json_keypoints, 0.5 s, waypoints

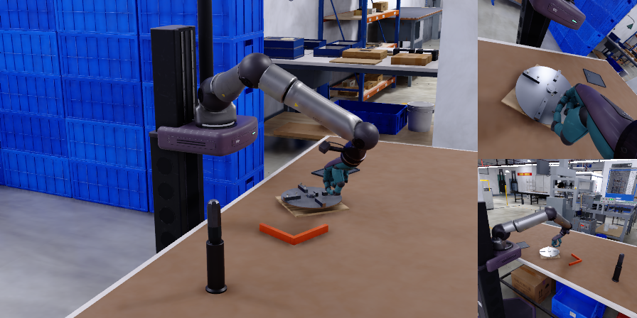R 515 -142 46, -8 -7 -99, -70 72 0, 0, tips 18 40 106, 19 53 108, 7 43 71, -10 41 63, -21 40 57. Base. Camera 1057 -1810 682, -43 86 -29, 89 45 -1
{"arm": {"points": [524.3, -133.1, 165.2, 522.1, -148.8, 45.8, 508.1, -134.5, 45.9], "thumb": [17.6, 39.7, 106.3], "index": [18.9, 52.7, 108.1], "middle": [6.7, 43.3, 70.6], "ring": [-10.1, 40.5, 62.7], "little": [-21.1, 39.9, 57.0]}, "base": [0.0, 0.0, 0.000]}

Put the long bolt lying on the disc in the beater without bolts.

{"arm": {"points": [527.0, -129.4, 174.5, 521.7, -150.5, 56.0, 507.3, -134.8, 55.7], "thumb": [17.2, 41.0, 106.1], "index": [18.5, 51.7, 108.0], "middle": [6.6, 43.2, 72.1], "ring": [-10.1, 40.5, 62.5], "little": [-21.0, 40.0, 57.1]}, "base": [0.8, -0.2, 0.000]}
